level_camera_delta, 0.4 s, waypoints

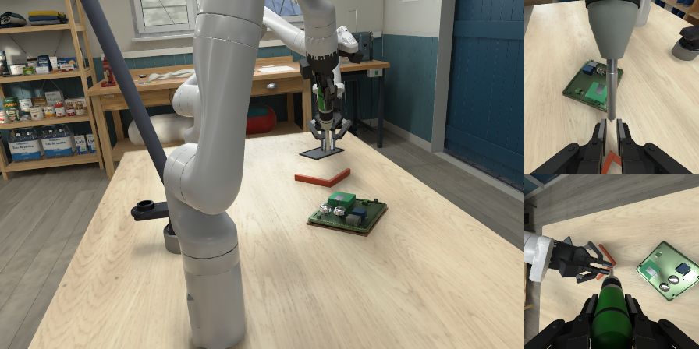R 147 205 1092, 11 88 46, 18 44 -88, 37. L 167 359 1198, -13 74 -66, -98 0 18, 14. Camera 1265, -2 34 94, 100 7 0

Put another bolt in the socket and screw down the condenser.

R502498488496500501492 L507495506
